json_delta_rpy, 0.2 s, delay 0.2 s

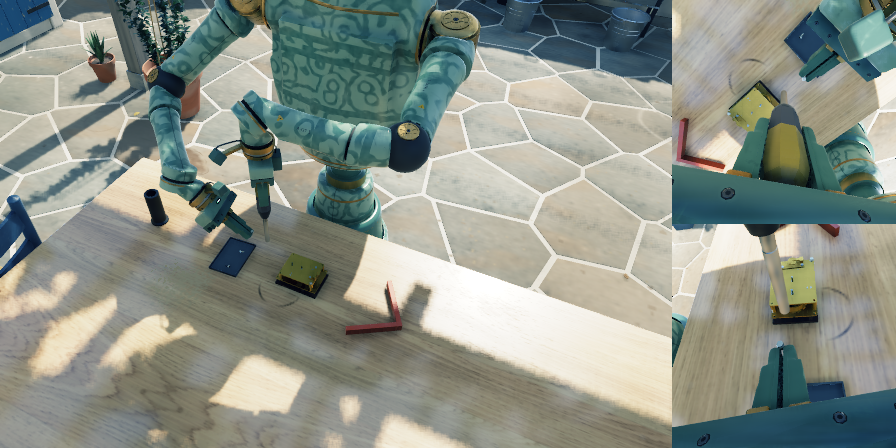R 401 -99 104, -12 72 -68, 98 18 2, 2. L 401 -41 254, 0 -1 -100, -81 -58 1, 31. Base. Camera 1056 403 983, -64 -26 -72, -41 91 3

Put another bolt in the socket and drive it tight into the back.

{"right": {"position": {"x": -0.9, "y": 6.9, "z": -7.5}, "rotation": {"roll": 0.1, "pitch": 0.2, "yaw": 0.0}, "grip": 0.00}, "left": {"position": {"x": 0.6, "y": -3.3, "z": -1.5}, "grip": 0.00}}
